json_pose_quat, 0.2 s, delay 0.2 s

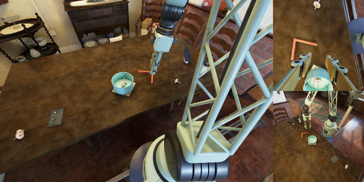R 531 -155 178, 5 12 -99, -90 43 0, 51. Base. Camera 48 180 669, 56 -25 -79, -41 -91 0
{"arm": {"position": [0.531, -0.155, 0.178], "rotation": [0.055, -0.533, 0.843, 0.036], "gripper": 0.051}, "base": [0.000, 0.000, 0.000]}

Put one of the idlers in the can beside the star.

{"arm": {"position": [0.505, -0.252, 0.166], "rotation": [0.064, -0.477, 0.876, 0.039]}}
